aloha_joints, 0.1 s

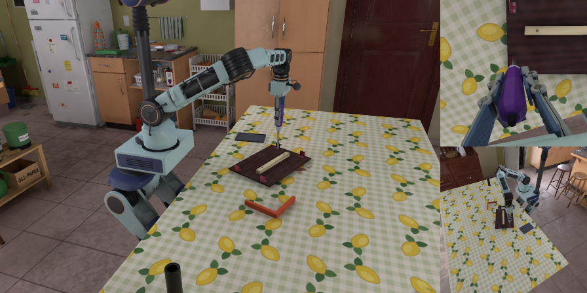R joints 2 59 78 87 122 -81 -91, 437 362 161, 0 1 -100, -16 -99 -2, 28. Torso joints 279. Base. Camera 677 -1083 726, -31 85 -43, 94 33 -3
[0.034, 1.027, 1.363, 1.518, 2.127, -1.408, -1.594, 0.21, 0.279, 0.000, 0.000, 0.000]

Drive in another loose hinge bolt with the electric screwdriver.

[0.034, 1.032, 1.358, 1.522, 2.123, -1.400, -1.593, 0.13, 0.279, 0.000, 0.000, 0.000]
